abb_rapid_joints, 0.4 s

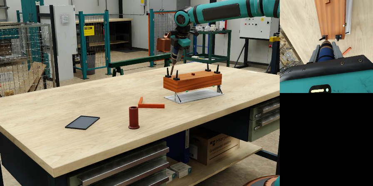R joints -16 -3 101 -14 61 -70, 694 131 235, 41 -9 -91, -91 -2 -41, 37. Camera -587 1229 505, 80 -54 -26, -57 -82 -2
MoveAbsJ [-15.8,-3.0,101.4,-13.8,60.7,-69.9], vmax, fine, tool0;
g_MoveTo 36.8;

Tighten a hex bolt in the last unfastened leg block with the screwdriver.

MoveAbsJ [-15.9,-3.3,100.7,-13.9,61.3,-70.0], vmax, fine, tool0;
g_MoveTo 26.8;
